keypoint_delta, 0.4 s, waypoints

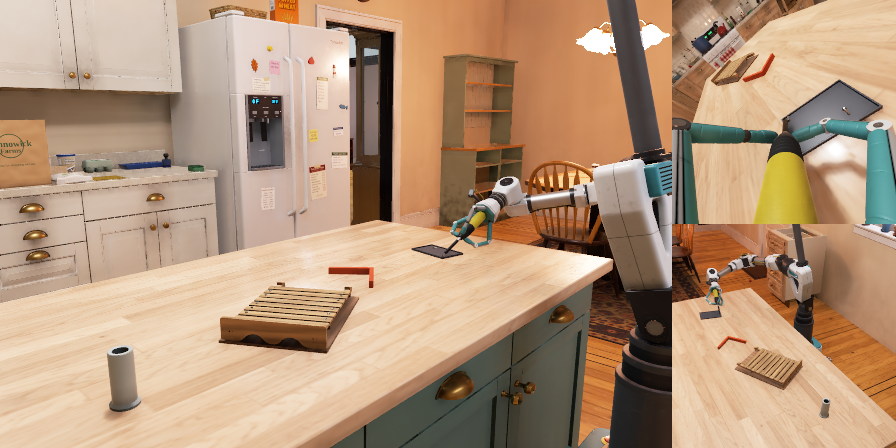R 392 397 1655, -71 50 -49, 15 79 59, 20, tips 0 -15 166, 15 10 166, -14 9 166. Base. Camera 446, 0 20 98, 100 1 0

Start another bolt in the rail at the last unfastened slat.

R503498497501512510497488492t500511494i470488476m529492480 B500499500
